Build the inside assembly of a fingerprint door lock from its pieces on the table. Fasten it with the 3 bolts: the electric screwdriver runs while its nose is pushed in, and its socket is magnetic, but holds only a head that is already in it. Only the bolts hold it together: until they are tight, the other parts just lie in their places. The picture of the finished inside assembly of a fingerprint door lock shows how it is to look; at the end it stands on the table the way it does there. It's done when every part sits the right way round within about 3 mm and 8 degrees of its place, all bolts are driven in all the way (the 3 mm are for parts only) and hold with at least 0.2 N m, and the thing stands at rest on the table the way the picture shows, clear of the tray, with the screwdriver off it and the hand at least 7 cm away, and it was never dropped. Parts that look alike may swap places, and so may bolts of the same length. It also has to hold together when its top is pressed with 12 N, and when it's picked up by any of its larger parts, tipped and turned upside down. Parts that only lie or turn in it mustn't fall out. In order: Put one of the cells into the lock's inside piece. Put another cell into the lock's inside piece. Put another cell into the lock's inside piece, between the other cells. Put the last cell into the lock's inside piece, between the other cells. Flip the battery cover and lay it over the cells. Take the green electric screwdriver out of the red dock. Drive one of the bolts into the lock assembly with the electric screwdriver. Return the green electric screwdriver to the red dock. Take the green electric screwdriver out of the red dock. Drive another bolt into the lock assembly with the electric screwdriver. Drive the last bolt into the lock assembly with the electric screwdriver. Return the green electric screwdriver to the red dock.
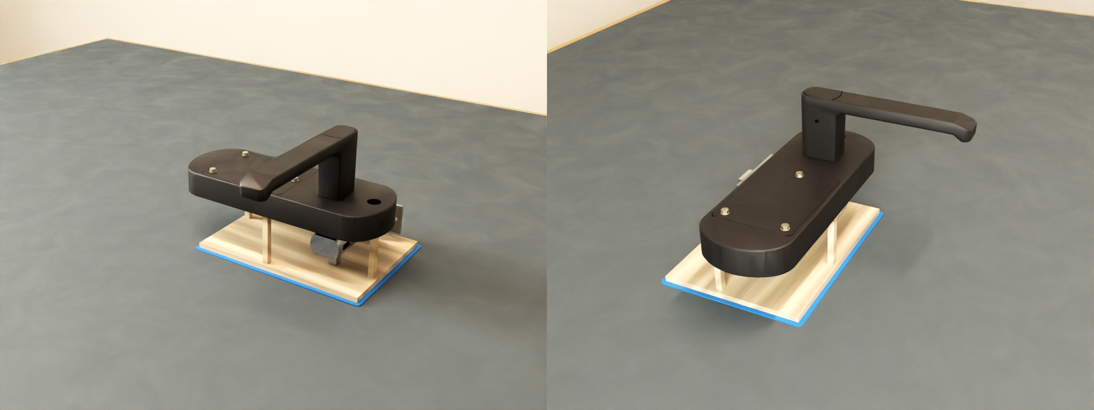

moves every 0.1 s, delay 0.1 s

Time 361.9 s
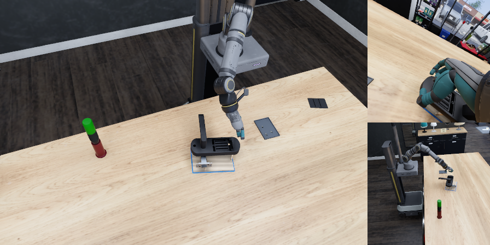C552 R561727418529595509516505401024t514513591i514564592m505537562e559650507

R557502532501485501500t501510500i501494500
R556502532500484501500t501507500i501495500
R556503532499484501500i500497500
R556504532499483501500t500498500i500496499
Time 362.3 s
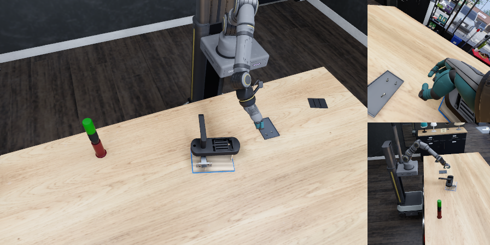C552 R580727430526596514533505406009t515524591i515555592m505537562e564643513

R556504532498482502500t500501498i501490496m500500498
R557505532498481502500t500509495i502486493m500500497
R557505532497481502500t501512495i502488494e516494509
R557507532496480503500t500500501i499507503m500500502
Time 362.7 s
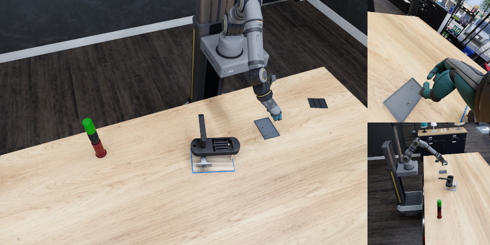C552 R600729441520597517552504415000t515528588i516544587m505536560e568640518

R557507532495480503500m500500502
R557509533495480503500
R556510533495480503500m500500501
R555511533495479503500t500499501
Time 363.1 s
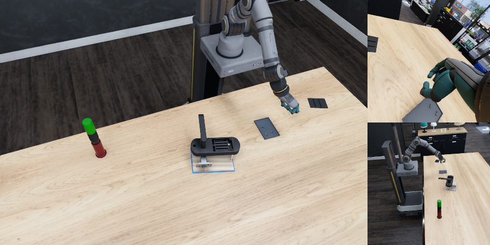C552 R620732452512598515571502430005t515527590i515552591m505536561e573638520

R554513533495479502500
R554514534495479502500
R555514534494480502500
R555515533494480502500
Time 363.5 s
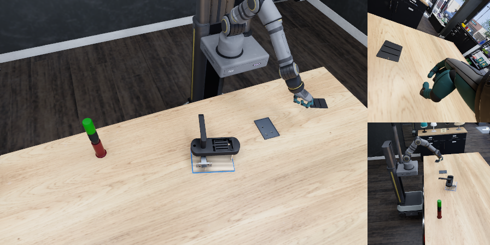C552 R639737463506599511586501450006t515526591i515553591m505536562e579640520

R555516532494481502500
R553518531494482501500
R551518530494483501500
R547517528495484500500
